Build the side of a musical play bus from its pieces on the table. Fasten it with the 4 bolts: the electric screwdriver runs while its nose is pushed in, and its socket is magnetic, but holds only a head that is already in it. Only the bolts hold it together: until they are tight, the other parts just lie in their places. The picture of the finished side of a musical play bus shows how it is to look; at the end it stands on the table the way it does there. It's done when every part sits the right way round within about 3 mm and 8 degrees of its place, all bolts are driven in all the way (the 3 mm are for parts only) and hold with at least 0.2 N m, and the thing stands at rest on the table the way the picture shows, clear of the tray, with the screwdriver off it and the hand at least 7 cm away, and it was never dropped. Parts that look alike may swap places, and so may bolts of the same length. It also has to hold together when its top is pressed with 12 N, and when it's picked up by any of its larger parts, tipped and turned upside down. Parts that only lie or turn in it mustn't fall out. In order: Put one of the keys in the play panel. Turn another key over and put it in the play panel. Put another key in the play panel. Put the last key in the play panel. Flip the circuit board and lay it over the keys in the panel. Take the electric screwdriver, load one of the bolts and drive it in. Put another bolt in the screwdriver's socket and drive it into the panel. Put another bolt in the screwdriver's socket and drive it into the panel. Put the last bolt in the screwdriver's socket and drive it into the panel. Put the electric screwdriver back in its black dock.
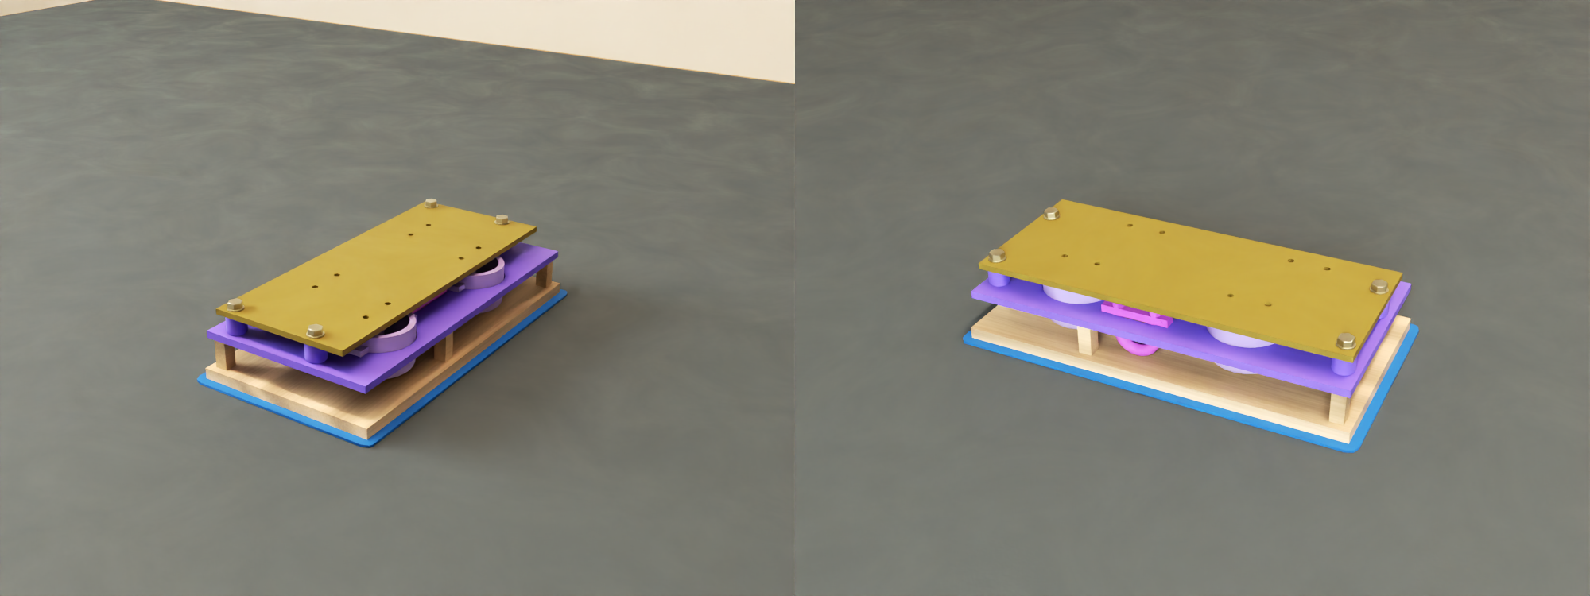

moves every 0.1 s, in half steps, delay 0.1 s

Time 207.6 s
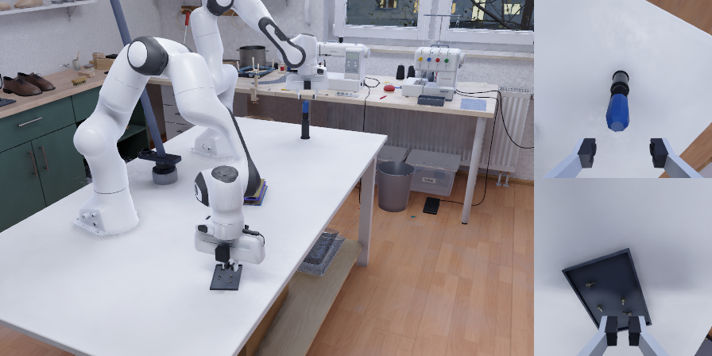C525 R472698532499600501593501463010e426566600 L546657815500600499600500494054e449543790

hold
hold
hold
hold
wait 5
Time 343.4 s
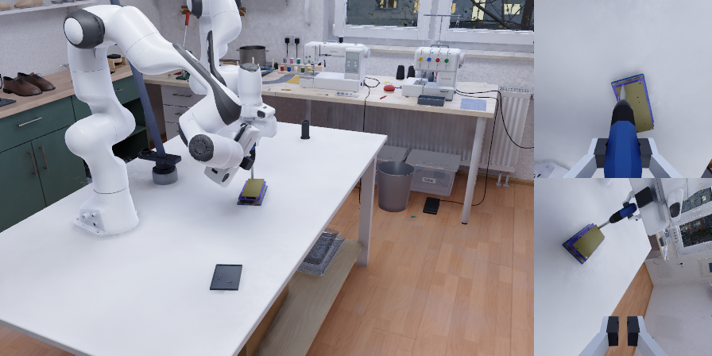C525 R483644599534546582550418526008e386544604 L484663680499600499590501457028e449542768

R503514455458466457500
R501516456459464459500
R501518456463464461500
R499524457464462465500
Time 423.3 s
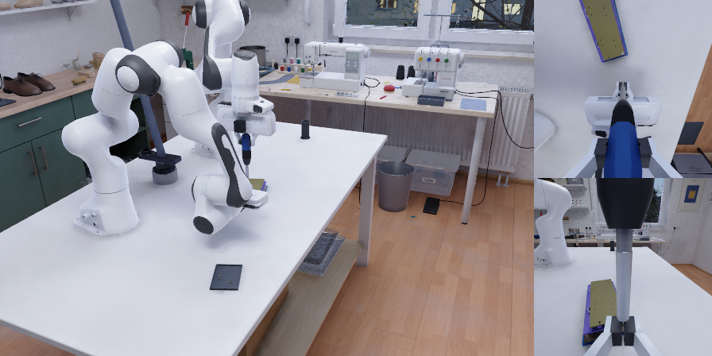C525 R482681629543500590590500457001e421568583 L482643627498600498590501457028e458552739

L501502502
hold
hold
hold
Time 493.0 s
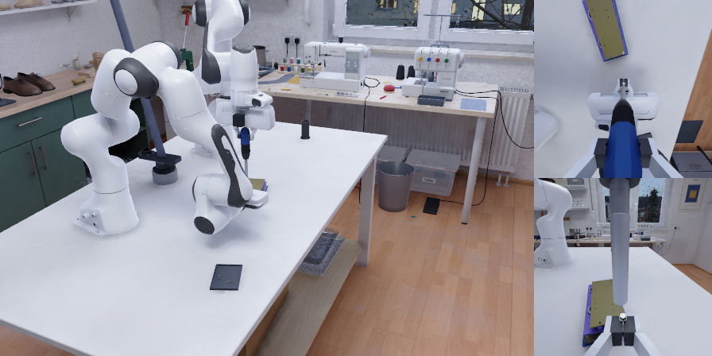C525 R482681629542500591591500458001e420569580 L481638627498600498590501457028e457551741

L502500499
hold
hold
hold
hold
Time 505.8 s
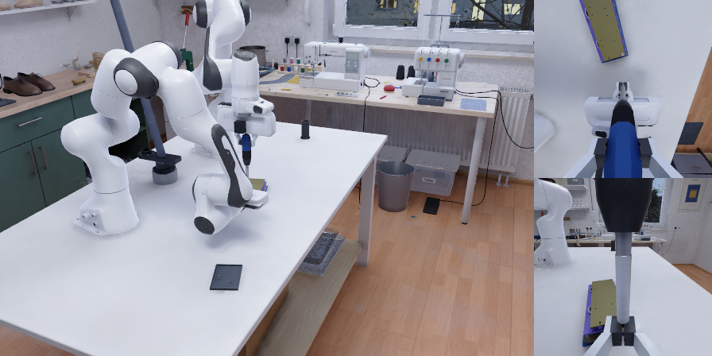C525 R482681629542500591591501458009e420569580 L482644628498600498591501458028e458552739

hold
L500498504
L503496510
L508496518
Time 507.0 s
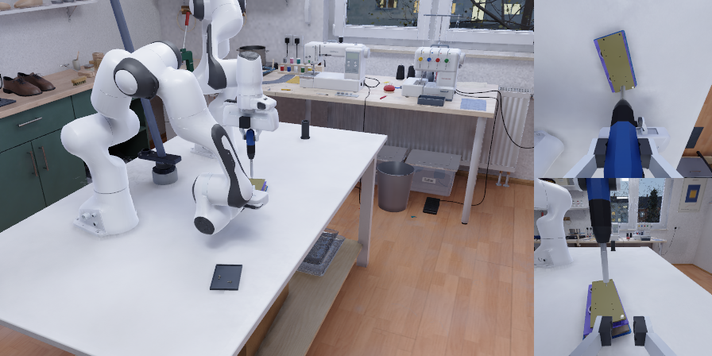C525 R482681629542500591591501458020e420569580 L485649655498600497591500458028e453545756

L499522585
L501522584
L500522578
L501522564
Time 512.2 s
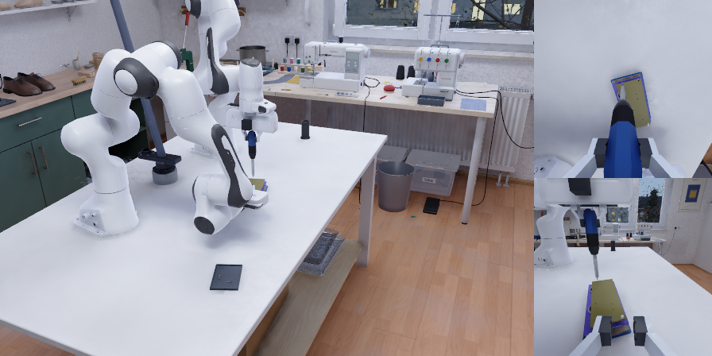C525 R482681629542500591591501458020e420569580 L485660681498600498591501458028e447542771

L500504500
L498506501
L498506501
L500504500
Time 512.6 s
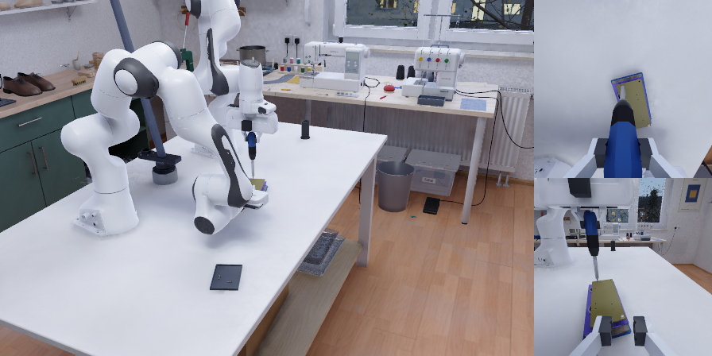C525 R482681629542500591591501458020e420569580 L485661681498600498591501458028e447542771

L500504500
L500504500
L500504500
L500504500
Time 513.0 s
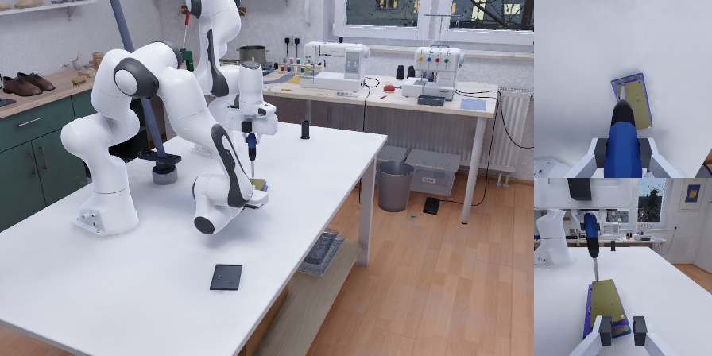C525 R482681629542500591591501458020e420569580 L485662681498600498591501458028e448542770

L500504500
hold
hold
hold
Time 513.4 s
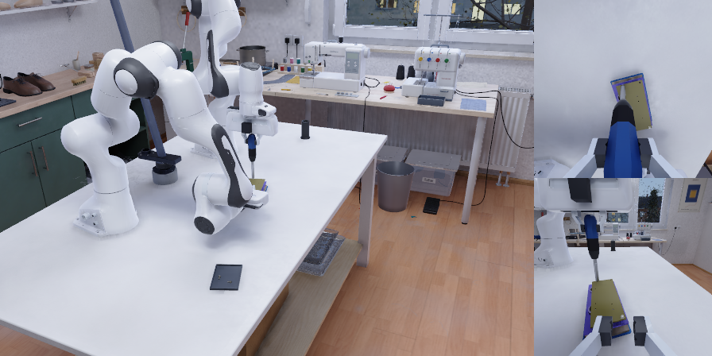C525 R482681629542500591591501458020e420569580 L485663681498600497591501458028e448542769

hold
hold
hold
hold
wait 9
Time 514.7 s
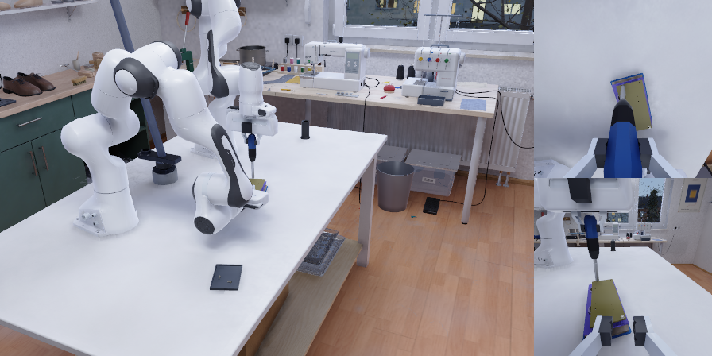C525 R482681629542500591591501458020e420569580 L485663681498600497591500458028e448542769

hold
hold
hold
hold
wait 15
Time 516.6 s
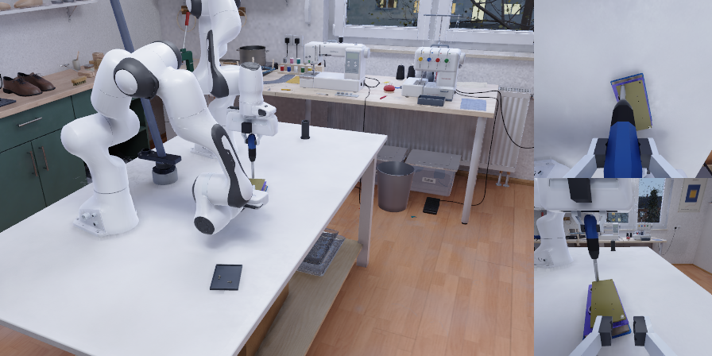C525 R482681629542500591591501458020e420569580 L485663681498600497591500458028e448542769

hold
hold
hold
hold
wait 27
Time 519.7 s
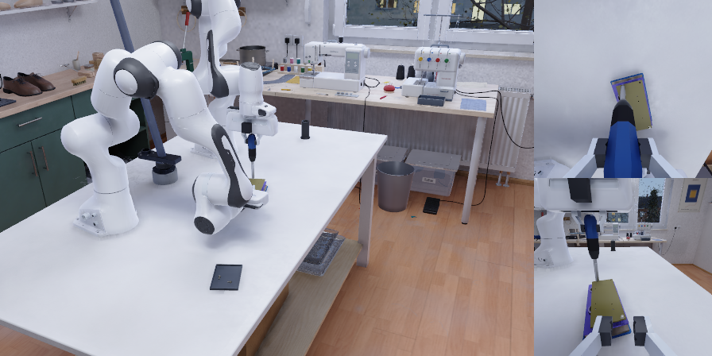C525 R482681629542500591591501458020e420569580 L485663681498600497591501458028e448542769

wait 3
R497500495 L500502500
R496500489 L500506500
R493500479497500495500 L500508500
R492500473492498490489 L500510500
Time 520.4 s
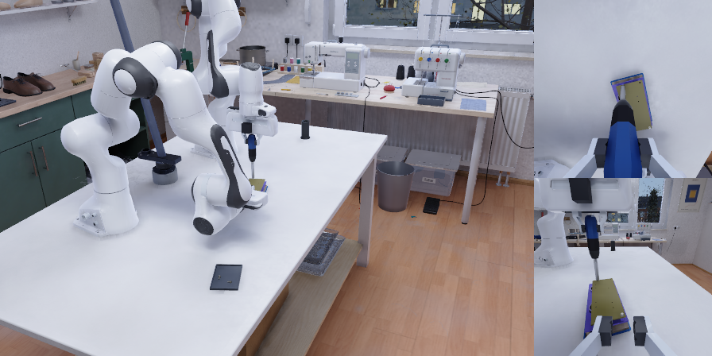C525 R482681628542500591591500458020e420569580 L485663681498600498591501458028e448542769

R491498464485498485500
R494498460477496476500
R499498457470492466500
R504498457462490460500
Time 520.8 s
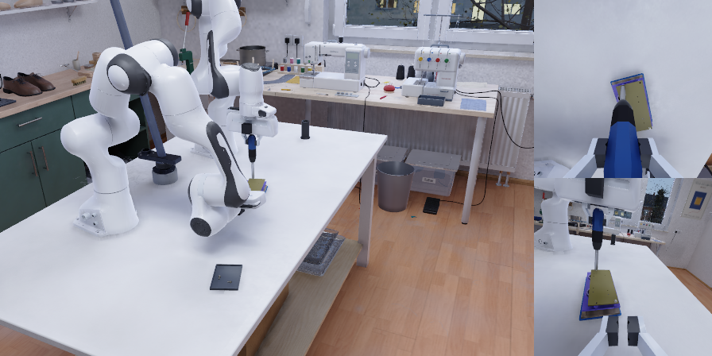C525 R480681620541505591590481461008e418567579 L485663681498600498591501458028e448542768

R506498458458490457500
R508498461459490454500
R509500463458490453500 L500508500
R509500458455488452500
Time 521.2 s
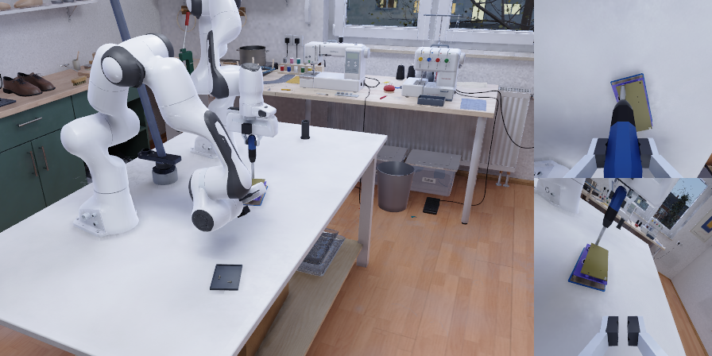C525 R481681611538519590579443479008e414563582 L485663681498600498591501458028e448542768

R508500457456484454500
R506502458457480455500
R505502460458478457500
R505502460459476459500
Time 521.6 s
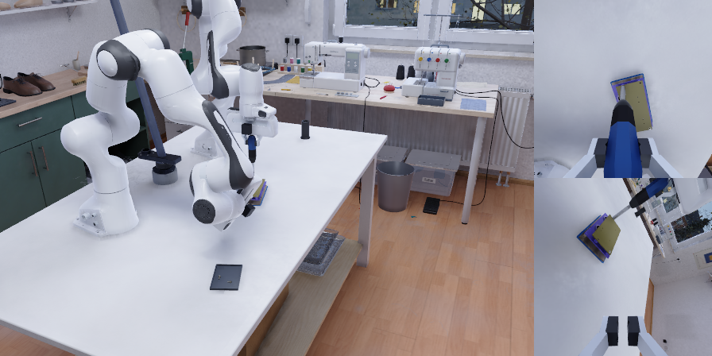C525 R483681602536535586555417510008e411560584 L485663681498600498591501458028e448542768

R504504457459474459500
R503504455458472457500
R501504456458470457500
R501504456458468457500
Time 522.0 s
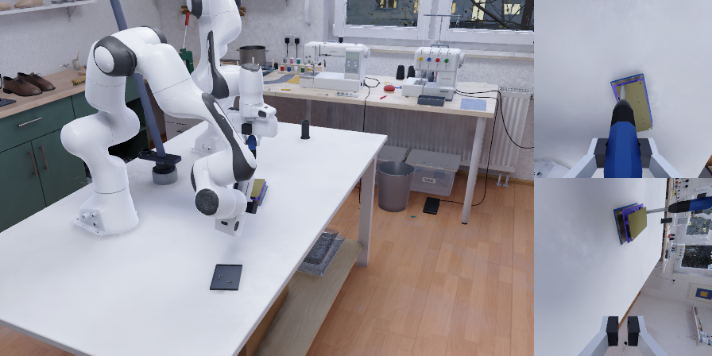C525 R483682593533549580521413544008e409558585 L485664681498600498591501458028e448542768

R501506456460466461500
R499506457462466464500 L501508502
R498508455463462466500
R497508454463458466500
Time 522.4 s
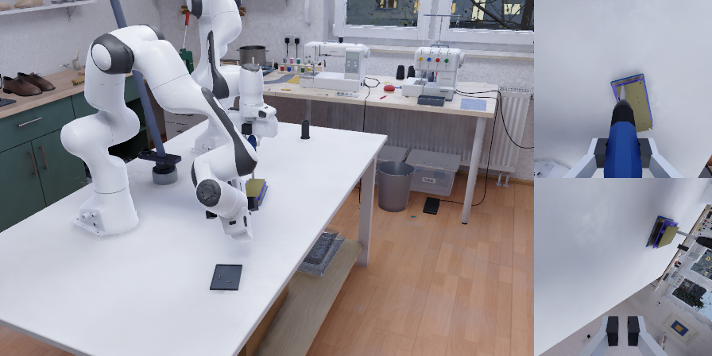C525 R483683584530562573482429568008e408557586 L485664681498600498591501458028e449542768

R496508452461456467500
R497506454462456468500
R496508456465456469500 L498506501
R495510457467456473500
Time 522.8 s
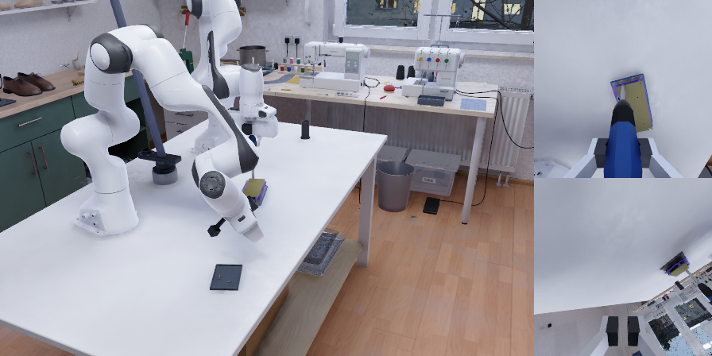C525 R483685574525574563444458571008e407556586 L485664681498600498591501458028e449542768

R494510456467454473500
R494510453465450474500 L500506500
R492512452467446477500
R488512454468444479500
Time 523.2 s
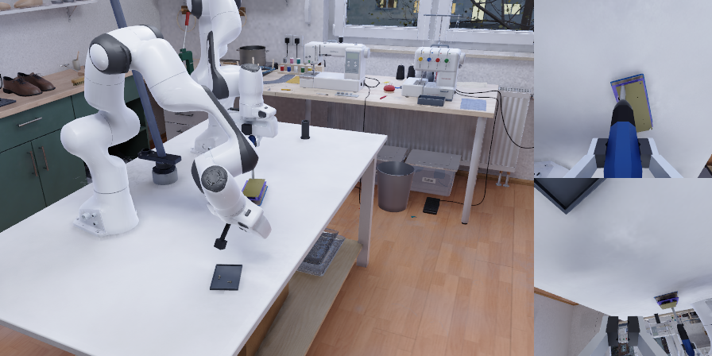C525 R481687564521583552415489552008e407557585 L485664681498600498591501458028e449542768

R488512454470446482500
R489512456471448484500
R489514456471446484500 L501508502
R487514452471442484500
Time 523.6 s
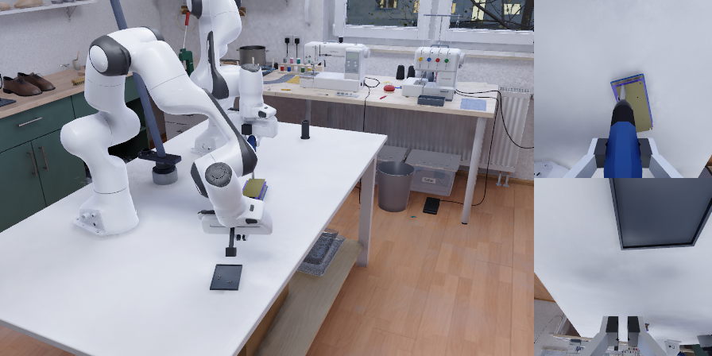C525 R479689555514591540401509513008e408558584 L485664681498600498591501458028e449542768

R485514451472440486500
R485514451474440489500
R485514456476442493500
R483514457477444496500
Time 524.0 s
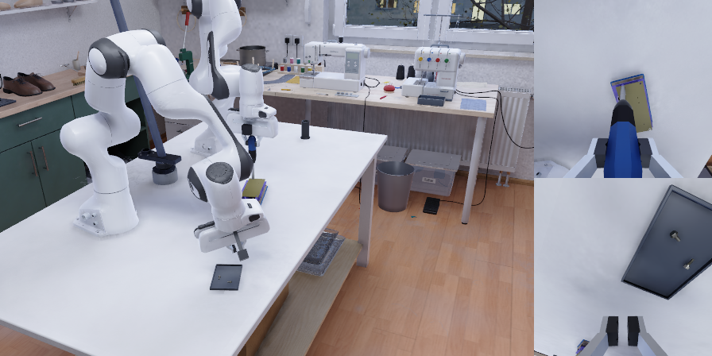C525 R476692545508596526407517466008e408559581 L485664681498600498591501458028e449542768

R482514455478442498500
R481516453478438498500
R482518455478440498500
R481516458479446500500
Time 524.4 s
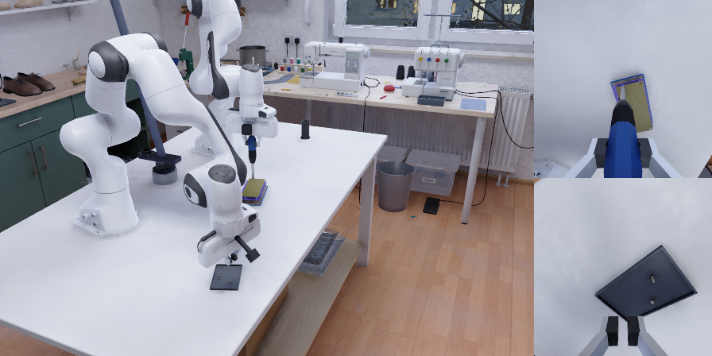C525 R472696535502599513432511427008e409561579 L485664681498600498591501458028e449542768

R486514467484456500500
R489510476488466500500
R491508484491478500500
R496504489493486499500
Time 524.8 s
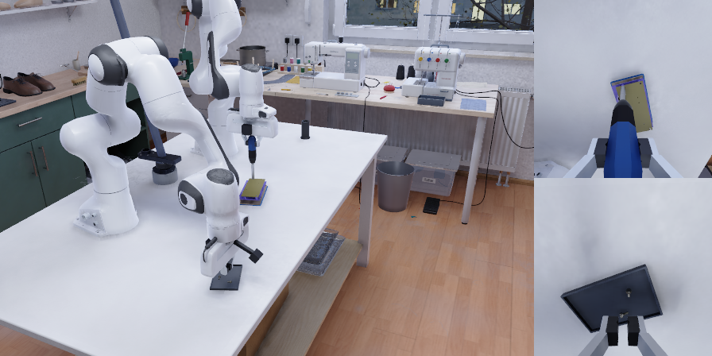C525 R469698529499600502458502409008e409562576 L485664681498600498591501458028e449542768

hold
hold
hold
hold
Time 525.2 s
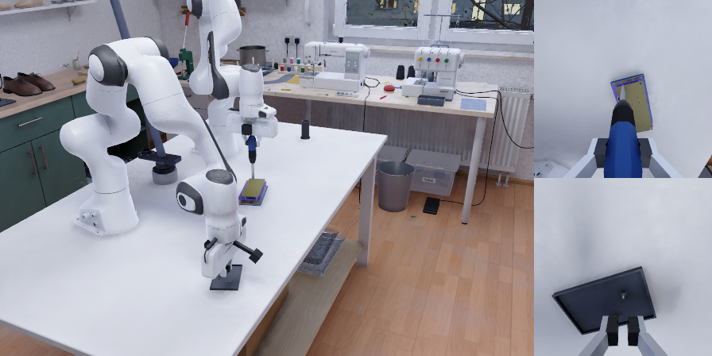C525 R469699528500600500462500408008e409563576 L485664681498600498591501458028e449542768

hold
hold
hold
hold
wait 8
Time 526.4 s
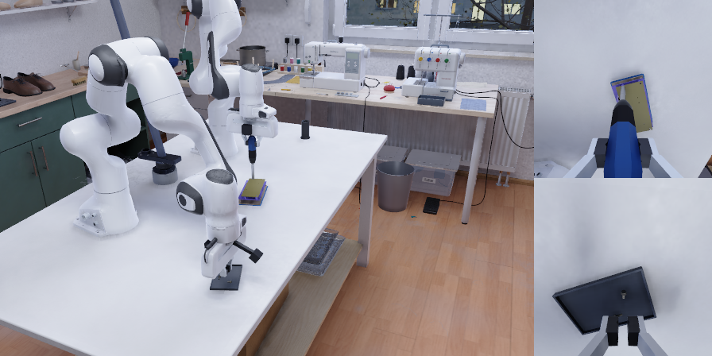C525 R469699528500600500462500408008e410563576 L485664681498600498591501458028e449542768

hold
hold
hold
hold
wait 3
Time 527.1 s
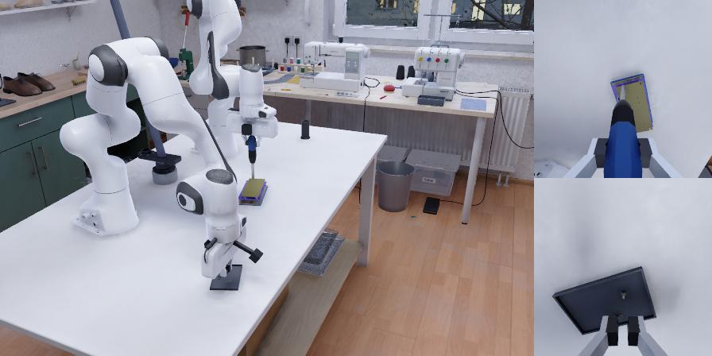C525 R469699528500600500462500408008e410563576 L485664681498600498591501458028e449542768

hold
hold
hold
hold
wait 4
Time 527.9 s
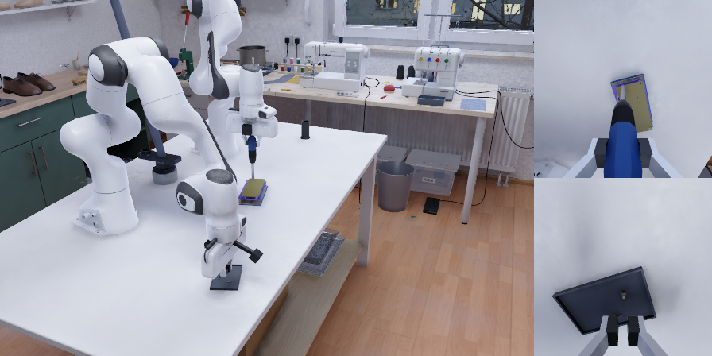C525 R469699528500600500462500408008e410563576 L485664681498600498591501458028e449542768

hold
hold
hold
hold
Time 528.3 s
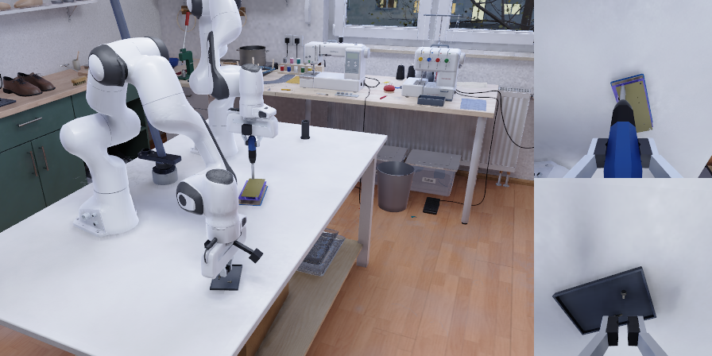C525 R469699528500600500462500408008e410563576 L485664681498600498591501458028e449542768

hold
hold
hold
hold
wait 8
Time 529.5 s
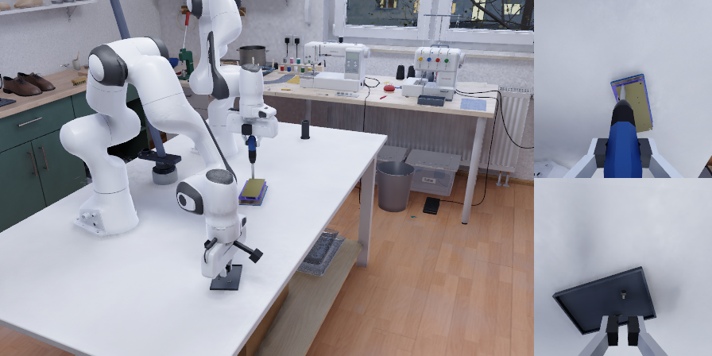C525 R469699528500600500462500408008e410563576 L485664681498600498591501458028e449542768

hold
hold
hold
hold
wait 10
